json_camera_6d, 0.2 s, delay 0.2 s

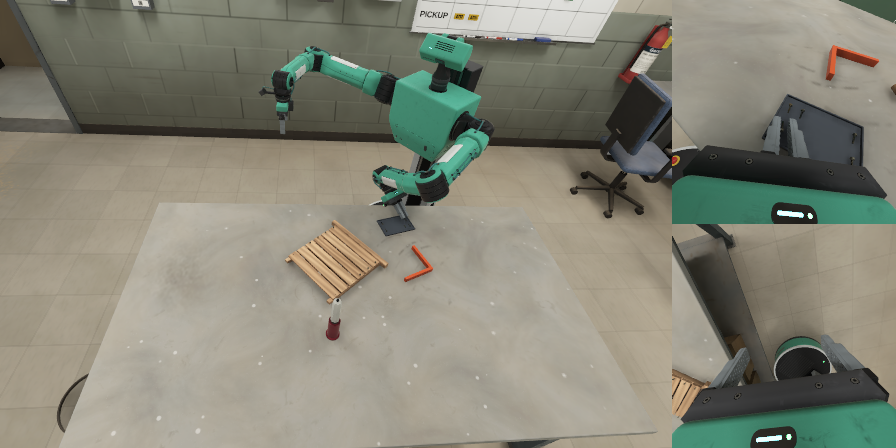R -240 -459 1610, -7 68 73, 0 -73 68, 106. L 309 -40 1586, 47 88 -2, -79 41 -46, 11. Base. Camera 1127, 8 -68 -73
{"right": {"position": [-0.240, -0.459, 1.610], "rotation": [-0.997, -0.046, -0.057, -0.005, -0.733, 0.681], "gripper": 0.106}, "left": {"position": [0.309, -0.040, 1.586], "rotation": [0.404, -0.229, -0.885, -0.786, 0.408, -0.465], "gripper": 0.011}, "base": [0.000, 0.000, 0.000]}

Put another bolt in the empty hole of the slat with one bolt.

{"right": {"position": [-0.239, -0.459, 1.610], "rotation": [-0.997, -0.047, -0.057, -0.005, -0.733, 0.680], "gripper": 0.106}, "left": {"position": [0.308, -0.034, 1.592], "rotation": [0.410, -0.232, -0.882, -0.778, 0.416, -0.471], "gripper": 0.011}, "base": [0.000, 0.000, 0.000]}
